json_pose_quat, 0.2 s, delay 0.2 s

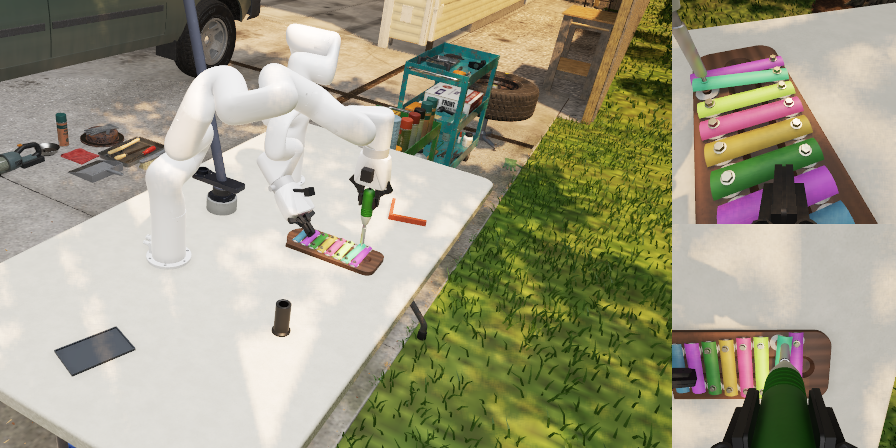R 493 48 191, 0 6 -100, 100 3 0, 35. L 331 -3 49, 78 -26 -56, -31 -95 1, 0. Camera 1058 -1475 1010, -35 80 -49, 88 46 12
{"right": {"position": [0.493, 0.048, 0.191], "rotation": [0.019, -0.694, -0.719, -0.020], "gripper": 0.035}, "left": {"position": [0.331, -0.003, 0.049], "rotation": [0.075, 0.874, -0.136, 0.460], "gripper": 0.000}}

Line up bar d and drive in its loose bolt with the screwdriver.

{"right": {"position": [0.494, 0.048, 0.192], "rotation": [0.016, -0.694, -0.719, -0.024], "gripper": 0.026}, "left": {"position": [0.330, 0.000, 0.044], "rotation": [0.072, 0.876, -0.138, 0.456], "gripper": 0.001}}
